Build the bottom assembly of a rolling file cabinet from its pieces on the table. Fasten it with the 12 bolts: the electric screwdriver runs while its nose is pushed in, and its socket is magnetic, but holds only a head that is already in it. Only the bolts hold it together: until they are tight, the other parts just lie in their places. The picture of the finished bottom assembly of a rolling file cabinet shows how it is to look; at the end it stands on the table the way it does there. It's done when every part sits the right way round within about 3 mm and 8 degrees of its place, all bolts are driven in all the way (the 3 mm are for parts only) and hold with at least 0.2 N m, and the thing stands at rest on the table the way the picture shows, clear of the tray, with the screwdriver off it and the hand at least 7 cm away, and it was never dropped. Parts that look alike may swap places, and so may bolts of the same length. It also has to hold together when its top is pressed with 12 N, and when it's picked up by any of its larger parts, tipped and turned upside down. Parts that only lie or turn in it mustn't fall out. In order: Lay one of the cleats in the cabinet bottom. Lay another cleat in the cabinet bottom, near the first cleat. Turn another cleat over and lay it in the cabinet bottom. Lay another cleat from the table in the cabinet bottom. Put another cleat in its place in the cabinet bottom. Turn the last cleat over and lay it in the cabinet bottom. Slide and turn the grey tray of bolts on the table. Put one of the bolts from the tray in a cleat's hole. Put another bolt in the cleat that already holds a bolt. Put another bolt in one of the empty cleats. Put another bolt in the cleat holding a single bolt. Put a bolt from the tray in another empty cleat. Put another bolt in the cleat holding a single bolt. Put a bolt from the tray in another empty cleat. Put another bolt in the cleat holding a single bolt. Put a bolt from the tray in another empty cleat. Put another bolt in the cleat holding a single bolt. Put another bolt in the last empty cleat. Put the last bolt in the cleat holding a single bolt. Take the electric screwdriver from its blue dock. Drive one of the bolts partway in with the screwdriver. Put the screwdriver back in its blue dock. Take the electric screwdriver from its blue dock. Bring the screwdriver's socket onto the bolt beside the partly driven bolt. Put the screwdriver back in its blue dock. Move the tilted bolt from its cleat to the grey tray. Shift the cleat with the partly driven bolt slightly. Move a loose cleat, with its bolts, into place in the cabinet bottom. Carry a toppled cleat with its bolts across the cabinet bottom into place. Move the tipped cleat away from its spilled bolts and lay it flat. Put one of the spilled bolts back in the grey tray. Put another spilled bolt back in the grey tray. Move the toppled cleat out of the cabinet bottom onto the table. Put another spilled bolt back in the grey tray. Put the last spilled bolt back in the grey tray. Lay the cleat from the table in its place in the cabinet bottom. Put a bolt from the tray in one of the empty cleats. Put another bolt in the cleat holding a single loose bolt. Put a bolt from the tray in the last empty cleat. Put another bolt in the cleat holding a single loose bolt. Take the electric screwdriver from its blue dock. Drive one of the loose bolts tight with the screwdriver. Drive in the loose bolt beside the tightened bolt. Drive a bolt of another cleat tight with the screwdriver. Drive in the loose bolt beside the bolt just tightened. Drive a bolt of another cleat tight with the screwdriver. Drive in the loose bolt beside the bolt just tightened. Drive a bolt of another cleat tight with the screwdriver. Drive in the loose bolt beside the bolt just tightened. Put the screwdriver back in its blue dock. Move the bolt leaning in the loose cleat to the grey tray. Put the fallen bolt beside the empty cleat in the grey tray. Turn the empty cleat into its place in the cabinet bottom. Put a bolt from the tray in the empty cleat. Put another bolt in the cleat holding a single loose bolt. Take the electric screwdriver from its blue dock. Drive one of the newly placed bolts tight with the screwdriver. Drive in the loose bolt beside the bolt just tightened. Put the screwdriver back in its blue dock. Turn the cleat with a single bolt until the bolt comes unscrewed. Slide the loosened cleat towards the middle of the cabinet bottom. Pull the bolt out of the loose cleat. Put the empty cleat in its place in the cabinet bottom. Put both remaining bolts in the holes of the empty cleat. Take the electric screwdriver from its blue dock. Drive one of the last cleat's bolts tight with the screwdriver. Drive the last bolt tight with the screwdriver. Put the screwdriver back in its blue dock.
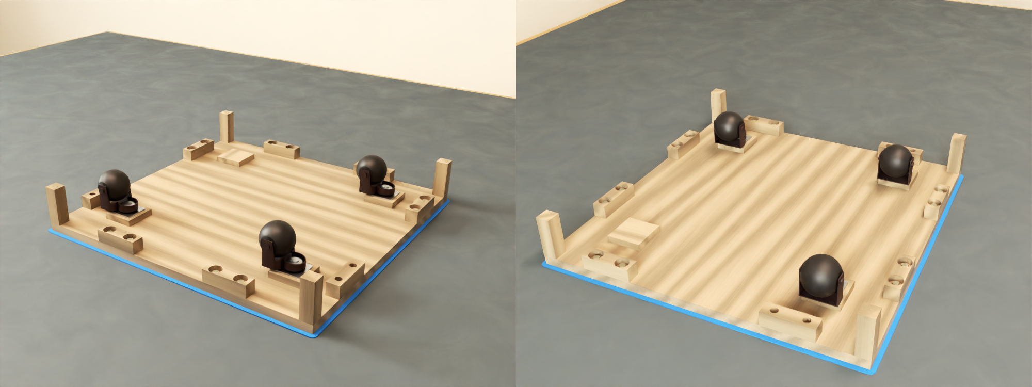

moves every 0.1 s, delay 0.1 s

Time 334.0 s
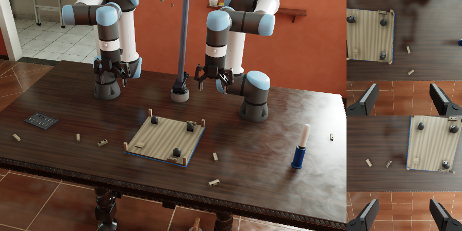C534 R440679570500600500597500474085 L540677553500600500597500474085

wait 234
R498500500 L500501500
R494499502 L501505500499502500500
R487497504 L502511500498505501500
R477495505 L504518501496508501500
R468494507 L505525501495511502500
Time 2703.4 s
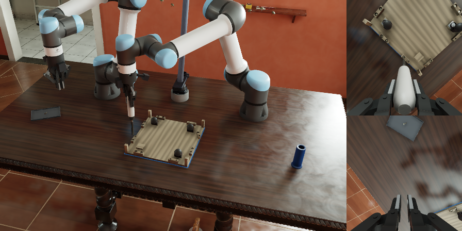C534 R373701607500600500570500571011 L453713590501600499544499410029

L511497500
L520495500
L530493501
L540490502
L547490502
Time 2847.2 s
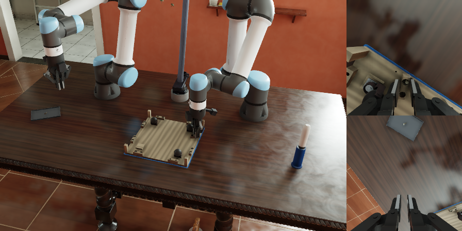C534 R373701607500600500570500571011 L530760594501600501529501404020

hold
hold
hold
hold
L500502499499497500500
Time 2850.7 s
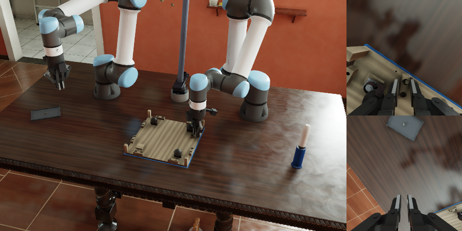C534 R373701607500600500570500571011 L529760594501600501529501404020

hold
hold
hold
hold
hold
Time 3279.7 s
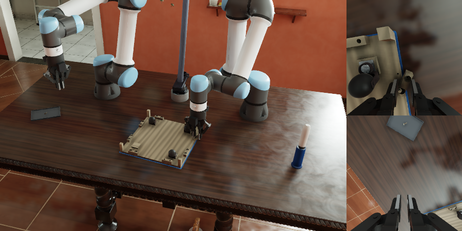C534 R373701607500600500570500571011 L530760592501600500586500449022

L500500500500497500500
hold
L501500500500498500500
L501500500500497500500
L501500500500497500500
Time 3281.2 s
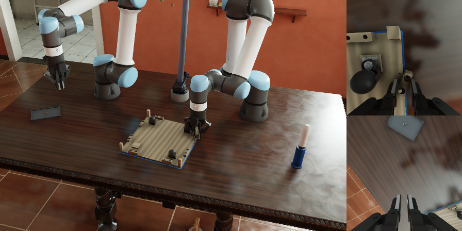C534 R373701607500600500570500571011 L530760592500600501591500458021

L501501500500497499500
L501500500500497499500
hold
L501500500500498500500
hold
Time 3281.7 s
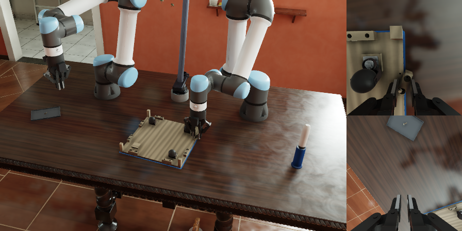C534 R373701607500600500570500571011 L530760592500600501592500462022

L501501500500498500500
hold
hold
L502500500500499499500
hold
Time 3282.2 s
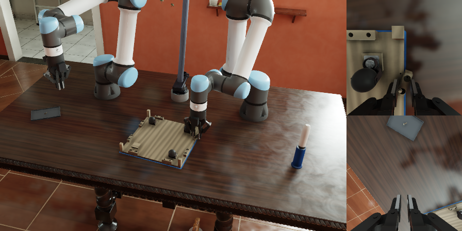C534 R373701607500600500570500571011 L530760592500600501593501463021

hold
hold
hold
hold
hold
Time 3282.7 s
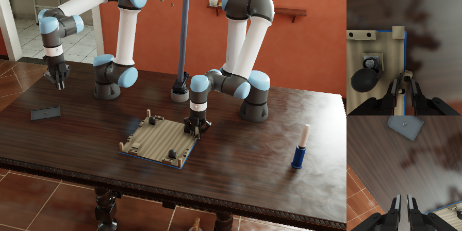C534 R373701607500600500570500571011 L530760592500600501593500464021

hold
hold
hold
hold
hold
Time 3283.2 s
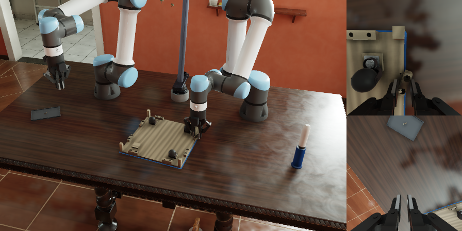C534 R373701607500600500570500571011 L530760592500600501593500464021

hold
hold
hold
hold
hold
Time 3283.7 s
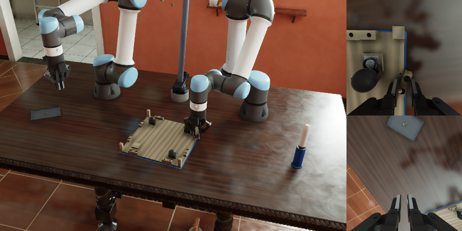C534 R373701607500600500570500571011 L530760592500600501593500464021

hold
hold
hold
hold
hold
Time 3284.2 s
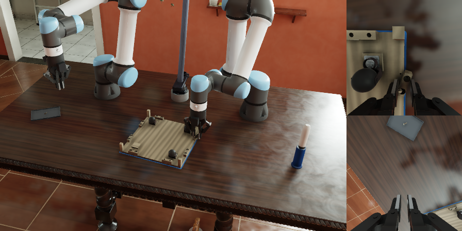C534 R373701607500600500570500571011 L530760592500600501593501464021

L501500499
hold
hold
hold
hold
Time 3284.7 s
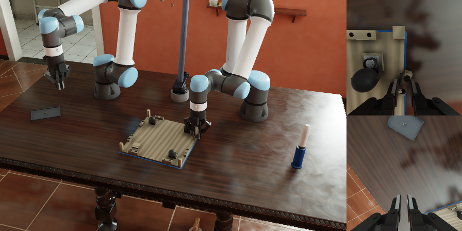C534 R373701607500600500570500571011 L530760592500600501593500464021

hold
hold
hold
hold
hold
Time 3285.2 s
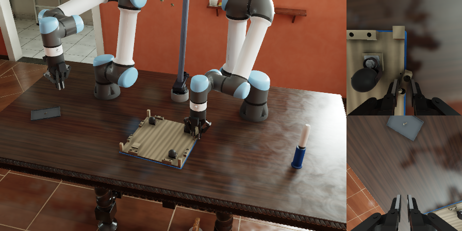C534 R373701607500600500570500571011 L530760592500600501593500464021

hold
hold
hold
hold
hold
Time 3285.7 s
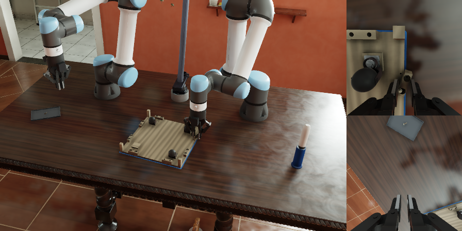C534 R373701607500600500570500571011 L530760592500600501593500464021

hold
hold
hold
hold
hold
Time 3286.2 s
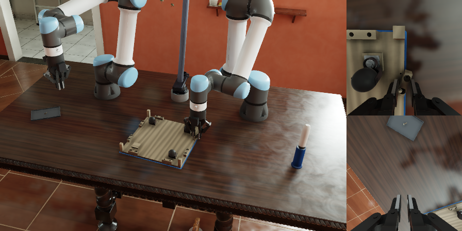C534 R373701607500600500570500571011 L530760592500600501593500464021

hold
hold
hold
hold
hold
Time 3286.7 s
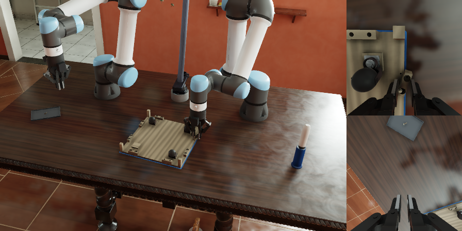C534 R373701607500600500570500571011 L530760592500600501593500464021

hold
hold
hold
hold
hold
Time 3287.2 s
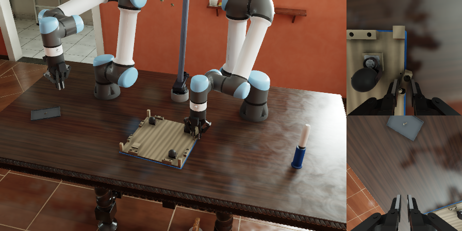C534 R373701607500600500570500571011 L530760592500600501593500464021

hold
hold
hold
L502500500499500500507
L501500500499501500500
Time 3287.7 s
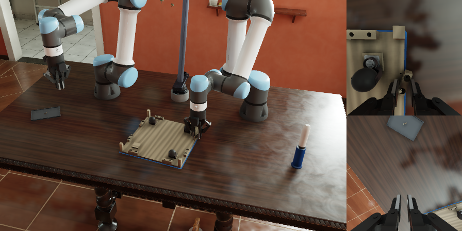C534 R373701607500600500570500571011 L530760592500600501593500464021

L500500500500502499500
L499500500500500499500
L499500500500496500500
L499500500500494500515
L500500500500501500500
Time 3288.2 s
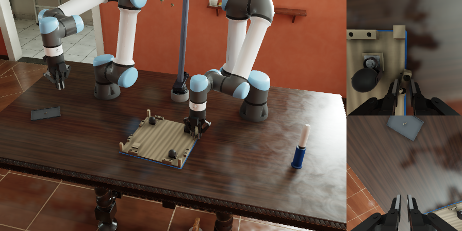C534 R373701607500600500570500571011 L529760592500600500594500466020

L500500500500503500491
hold
L500500500
hold
hold
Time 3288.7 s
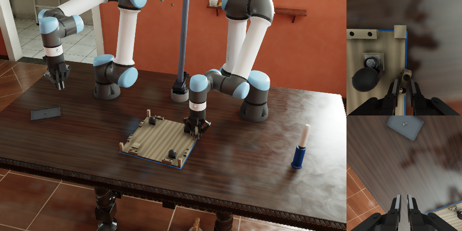C534 R373701607500600500570500571011 L529760592500600500593500464019

hold
hold
hold
hold
hold
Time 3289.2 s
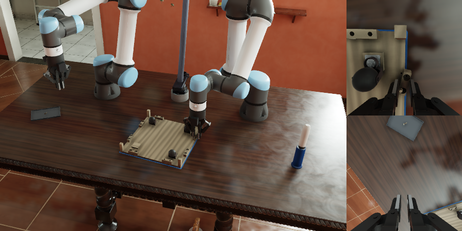C534 R373701607500600500570500571011 L529760592500600500593500464019

hold
hold
hold
hold
hold
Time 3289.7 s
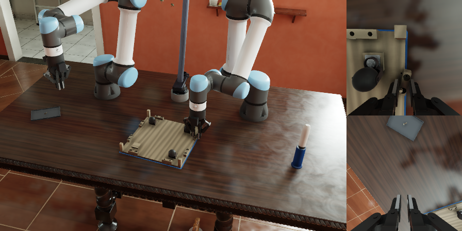C534 R373701607500600500570500571011 L529760592500600500593500464019

hold
hold
hold
hold
hold
hold
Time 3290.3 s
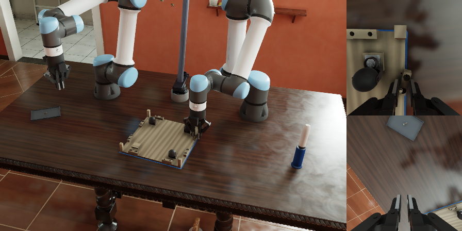C534 R373701607500600500570500571011 L529760592500600500593500464019

hold
hold
hold
hold
hold
hold
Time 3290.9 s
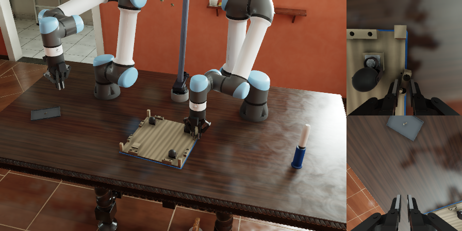C534 R373701607500600500570500571011 L529760592500600500593500464019

hold
hold
hold
hold
hold
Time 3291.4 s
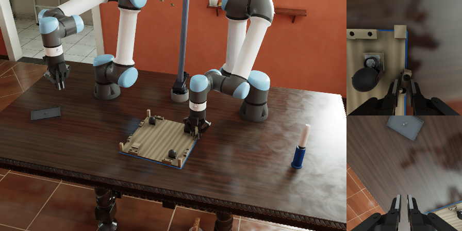C534 R373701607500600500570500571011 L529760592500600500593500464019

hold
hold
hold
hold
hold
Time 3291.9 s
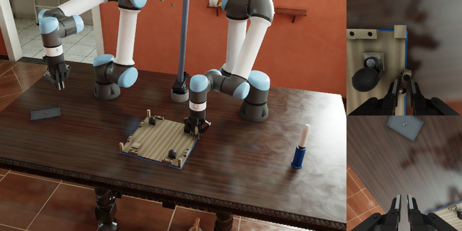C534 R373701607500600500570500571011 L529760592500600500593500464019

hold
hold
hold
hold
hold
hold
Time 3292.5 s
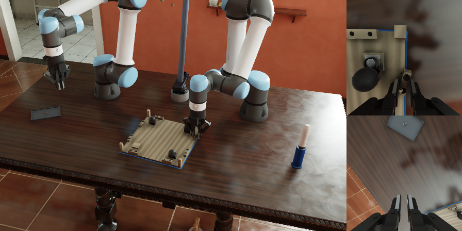C534 R373701607500600500570500571011 L529760592500600500593500464019

hold
hold
hold
hold
hold
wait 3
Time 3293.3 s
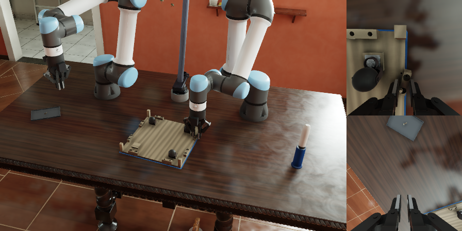C534 R373701607500600500570500571011 L529760592500600500593500464019

hold
hold
hold
hold
hold
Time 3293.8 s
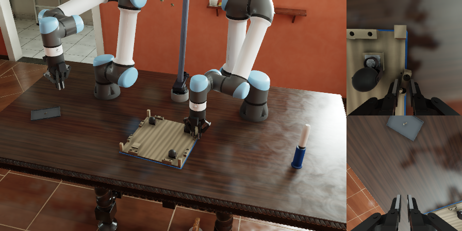C534 R373701607500600500570500571011 L529760592500600500593500464019

L500500500500499500500
L500500501500496500500
L500500501500493500500
L499501501500493500500
L499501501500493500500
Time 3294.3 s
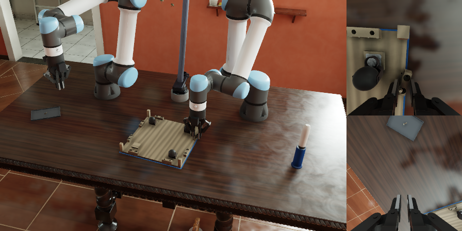C534 R373701607500600500570500571011 L529760592500600500596500471019

L500500501500493500500
L500500501500493500500
L499500501500493500500
L499500501501493500500
L499500501501493501500
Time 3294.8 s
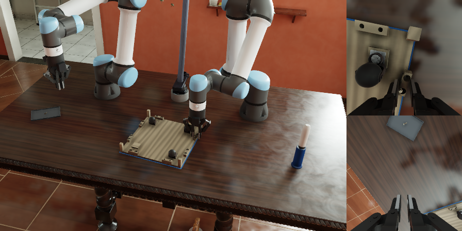C534 R373701607500600500570500571011 L529760593501600500599499483020

L499500500500493501500
L499500500500493500500
L499500501500493500500
L500500501500493500500
L500500501500493500500
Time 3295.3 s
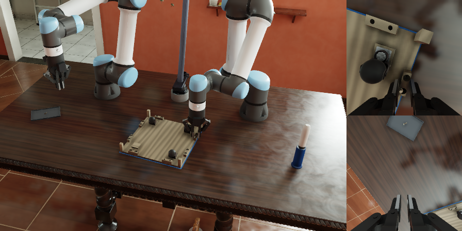C534 R373701607500600500570500571011 L529760593500600500600500496019

L499500500500493500500
L499500500500493500500
L499500500500493500500
L499501501500493500500
L499500501500493500500
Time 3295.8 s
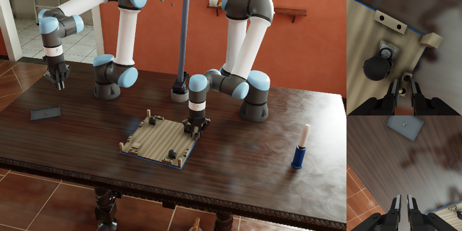C534 R373701607500600500570500571011 L529760593501600500600499509019

L500500501500493500500
L499500500500493501500
L499500500500493501500
L499500500500493500500
L499500500500493500500
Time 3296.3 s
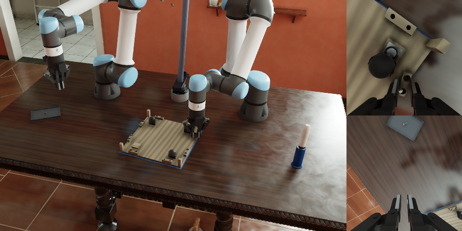C534 R373701607500600500570500571011 L528760593500600500598500522020

L499500500500494500500
L499500500500493500500
L499500500500493500500
L498500501500493500500
L499500501500493500500
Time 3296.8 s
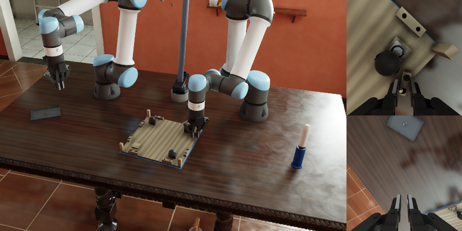C534 R373701607500600500570500571011 L528760593501600500594499534018

L500500500500493500500
L500500500500494500500
L499500500500494500500
L499500500500493501500
L500500500500493501500
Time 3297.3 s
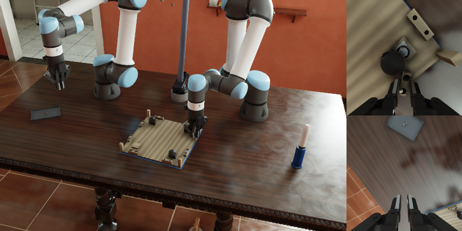C534 R373701607500600500570500571011 L527760593501600500590499545018

L499500500500493500500
L499500500500493500500
L499500500500493500500
L500500501500495500500
L500500501500497500500
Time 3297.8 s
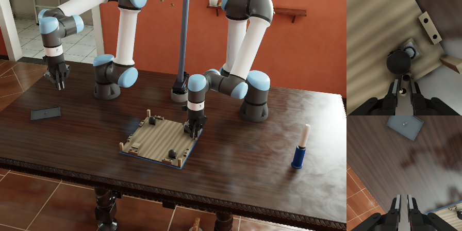C534 R373701607500600500570500571011 L527760593500600500582500557018

hold
hold
hold
hold
hold
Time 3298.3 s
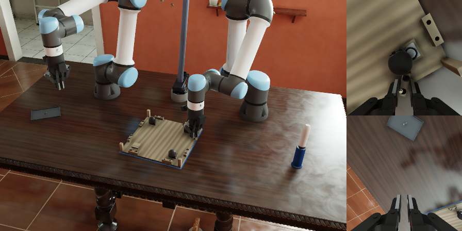C534 R373701607500600500570500571011 L527760594500600500581500558019

hold
hold
hold
hold
hold
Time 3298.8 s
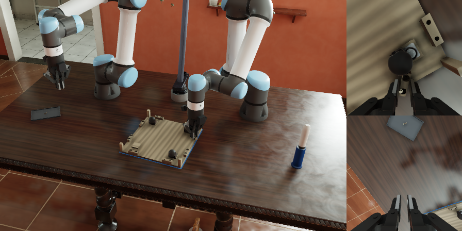C534 R373701607500600500570500571011 L527760594500600500581500558019

hold
hold
hold
hold
hold
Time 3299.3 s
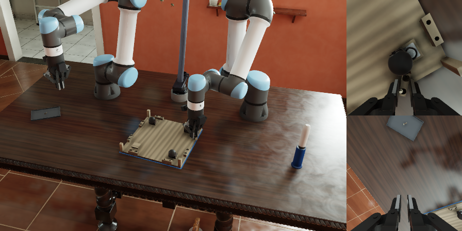C534 R373701607500600500570500571011 L527760594500600500581500558019

hold
hold
hold
hold
hold
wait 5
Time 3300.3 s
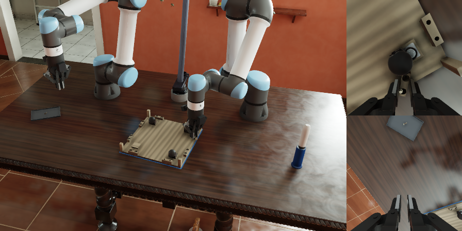C534 R373701607500600500570500571011 L527760594500600500581500558019

hold
hold
hold
hold
hold
hold
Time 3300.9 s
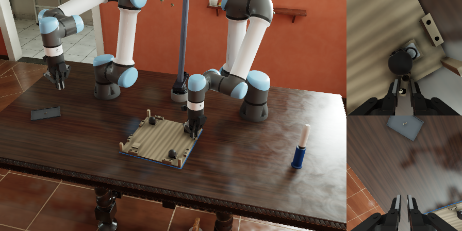C534 R373701607500600500570500571011 L527760594500600500581500558019

hold
hold
hold
hold
hold
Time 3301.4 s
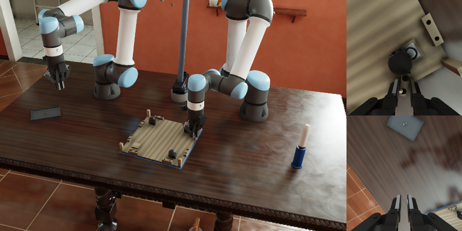C534 R373701607500600500570500571011 L527760594500600500581500558019

hold
hold
hold
hold
hold
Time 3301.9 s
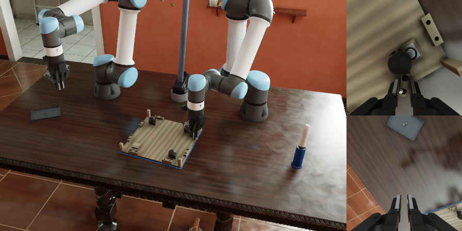C534 R373701607500600500570500571011 L527760594500600500581500558018

hold
hold
hold
hold
hold
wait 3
